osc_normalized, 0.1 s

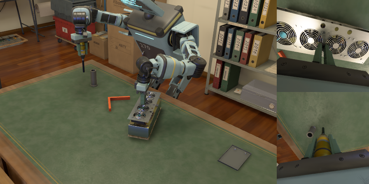R 609 -84 254, 1 2 -100, 100 -9 1, 32. L 580 402 118, 0 0 -100, 86 51 0, 7. Base. Camera 1546 1348 918, -61 -62 -48, -72 69 2

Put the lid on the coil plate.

[0.000, 0.000, 0.000, 0.000, 0.000, 0.000, 0.99, -0.001, 0.006, -0.039, 0.000, 0.000, 0.000, 1.00, 0.000, 0.000, 0.000]
